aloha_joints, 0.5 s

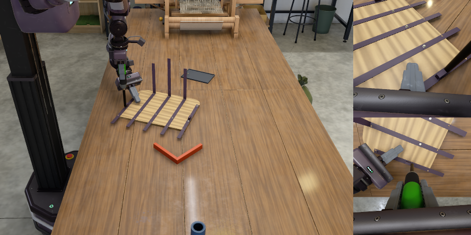R joints 105 22 -123 126 -60 -5 4, 313 -78 936, -1 0 -100, 9 -100 0, 30. L joints 51 35 -122 100 22 -22 -124, 362 -35 785, 43 -66 -61, -84 -55 0, 0. Torso joints 803. Base. Camera 535 -1432 1655, 0 82 -57, 100 0 0
[0.882, 0.610, -2.127, 1.742, 0.378, -0.380, -2.163, 0.00, 1.826, 0.387, -2.151, 2.206, -1.039, -0.081, 0.064, 0.27, 0.803, 0.000, 0.000, 0.000]

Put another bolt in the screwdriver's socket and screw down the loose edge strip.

[0.882, 0.610, -2.126, 1.741, 0.375, -0.381, -2.161, 0.00, 1.818, 0.380, -2.156, 2.200, -1.039, -0.088, 0.065, 0.00, 0.803, 0.000, 0.000, 0.000]
